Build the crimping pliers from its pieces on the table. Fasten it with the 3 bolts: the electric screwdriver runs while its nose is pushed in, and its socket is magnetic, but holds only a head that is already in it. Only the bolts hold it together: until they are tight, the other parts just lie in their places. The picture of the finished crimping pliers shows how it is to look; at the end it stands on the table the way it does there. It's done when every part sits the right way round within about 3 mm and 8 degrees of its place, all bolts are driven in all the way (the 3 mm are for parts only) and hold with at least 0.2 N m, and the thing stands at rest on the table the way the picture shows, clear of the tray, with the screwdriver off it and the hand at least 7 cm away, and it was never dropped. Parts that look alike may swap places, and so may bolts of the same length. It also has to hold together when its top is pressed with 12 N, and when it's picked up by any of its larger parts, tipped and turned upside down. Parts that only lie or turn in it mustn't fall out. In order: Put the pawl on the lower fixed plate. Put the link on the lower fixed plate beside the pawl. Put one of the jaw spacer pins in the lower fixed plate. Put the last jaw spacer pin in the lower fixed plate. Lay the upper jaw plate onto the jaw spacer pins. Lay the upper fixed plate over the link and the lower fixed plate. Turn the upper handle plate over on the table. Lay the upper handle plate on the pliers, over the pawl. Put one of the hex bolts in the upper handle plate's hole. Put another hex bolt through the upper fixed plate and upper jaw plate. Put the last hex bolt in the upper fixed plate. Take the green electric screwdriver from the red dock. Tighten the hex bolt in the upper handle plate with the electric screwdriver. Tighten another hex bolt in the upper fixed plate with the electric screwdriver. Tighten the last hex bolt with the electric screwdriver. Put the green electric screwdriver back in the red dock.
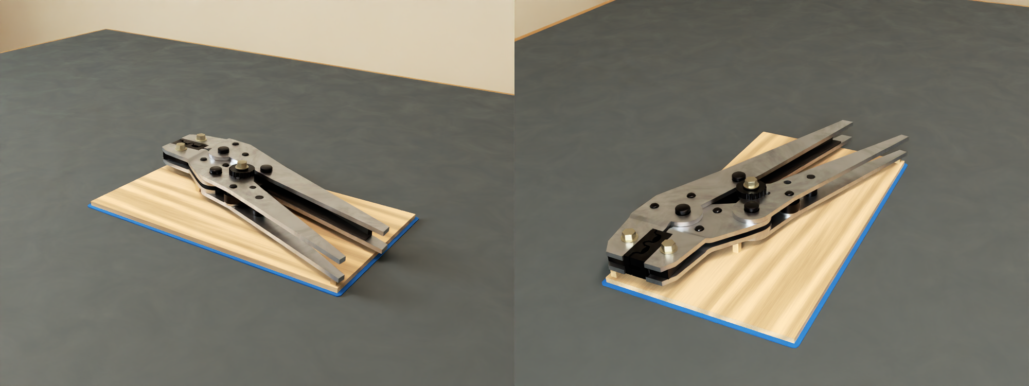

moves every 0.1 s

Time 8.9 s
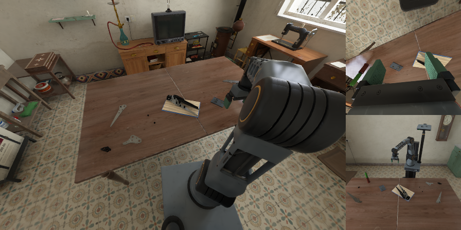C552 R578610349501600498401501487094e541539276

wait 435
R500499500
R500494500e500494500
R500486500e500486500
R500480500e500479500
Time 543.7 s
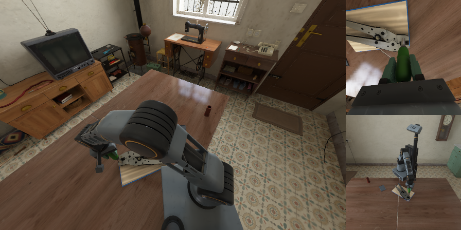C552 R419651302501600500410501456031e488556279

hold
hold
R500506500
hold
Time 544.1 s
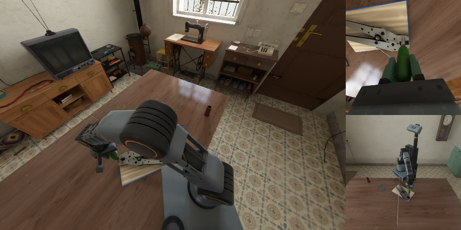C552 R419651302500600500410500456031e488556279

hold
R500506500
hold
R501506500
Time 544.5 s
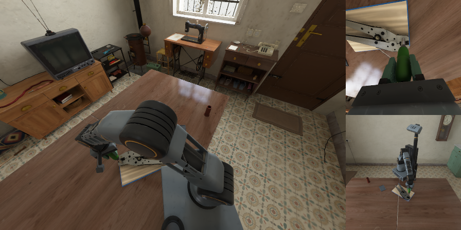C552 R419651302500600500411500455031e488556280

hold
hold
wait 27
R500506499
R500505499
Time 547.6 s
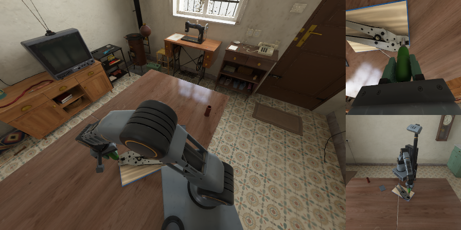C552 R419651302500600500410500456031e488556279

R500503499
R500500500
R500496500
R501491500
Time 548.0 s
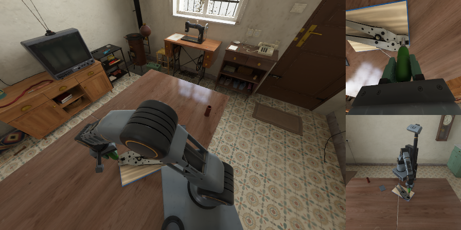C552 R419650302501600500410500456031e488555279

R502485500
R504477502
R509477506
R516477511500499500500
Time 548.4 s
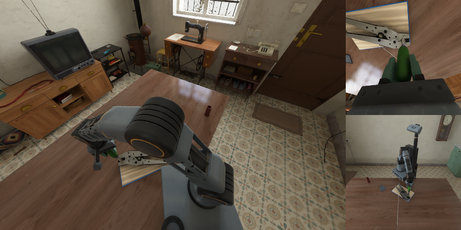C552 R420644302500600500410500456031e493552279

R525478517500498500500
R533478524500498500500
R538481527500498499500
R541483528500497499500
